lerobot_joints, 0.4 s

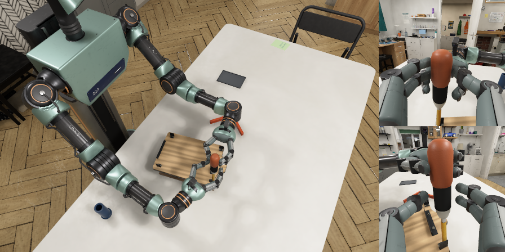R joints 42 8 50 93 -84 0, 669 -84 216, 19 98 -4, 98 -19 4, 44, tips 0 -31 145, 12 30 147, -12 30 147. L joints 44 -8 51 85 -76 5, 668 -69 261, 15 -99 3, -99 -15 -1, 27, tips 0 21 144, 12 -23 146, -12 -23 146. Torso joints 671. Base. Camera 831 -444 1088, -32 46 -83, 86 51 -5
{"right_j1.pos": 42.1, "right_j2.pos": 8.0, "right_j3.pos": 50.0, "right_j4.pos": 93.3, "right_j5.pos": -83.9, "right_j6.pos": 0.2, "right_grip.pos": 35, "right_thumb_x.pos": 0.0, "right_thumb_y.pos": -30.8, "right_thumb_z.pos": 145.4, "right_index_x.pos": 11.5, "right_index_y.pos": 30.1, "right_index_z.pos": 146.9, "right_middle_x.pos": -11.5, "right_middle_y.pos": 30.2, "right_middle_z.pos": 146.5, "left_j1.pos": 44.4, "left_j2.pos": -7.9, "left_j3.pos": 51.1, "left_j4.pos": 84.9, "left_j5.pos": -76.2, "left_j6.pos": 4.5, "left_grip.pos": 22, "left_thumb_x.pos": 0.0, "left_thumb_y.pos": 21.5, "left_thumb_z.pos": 144.3, "left_index_x.pos": 11.5, "left_index_y.pos": -23.0, "left_index_z.pos": 145.9, "left_middle_x.pos": -11.5, "left_middle_y.pos": -23.0, "left_middle_z.pos": 145.9, "t1.pos": 671.2, "forward.pos": 0.0, "left.pos": 0.0, "turn_left.pos": 0.0}

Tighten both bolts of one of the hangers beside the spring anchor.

{"right_j1.pos": 42.6, "right_j2.pos": 7.9, "right_j3.pos": 48.6, "right_j4.pos": 93.2, "right_j5.pos": -83.9, "right_j6.pos": -0.7, "right_grip.pos": 35, "right_thumb_x.pos": 0.0, "right_thumb_y.pos": -30.3, "right_thumb_z.pos": 145.6, "right_index_x.pos": 11.5, "right_index_y.pos": 29.8, "right_index_z.pos": 146.8, "right_middle_x.pos": -11.5, "right_middle_y.pos": 30.7, "right_middle_z.pos": 146.4, "left_j1.pos": 44.6, "left_j2.pos": -7.9, "left_j3.pos": 50.0, "left_j4.pos": 85.2, "left_j5.pos": -76.1, "left_j6.pos": 3.7, "left_grip.pos": 10, "left_thumb_x.pos": 0.0, "left_thumb_y.pos": -8.7, "left_thumb_z.pos": 130.1, "left_index_x.pos": 11.5, "left_index_y.pos": 2.9, "left_index_z.pos": 135.0, "left_middle_x.pos": -11.5, "left_middle_y.pos": 2.9, "left_middle_z.pos": 135.9, "t1.pos": 671.3, "forward.pos": 0.0, "left.pos": 0.1, "turn_left.pos": 0.0}
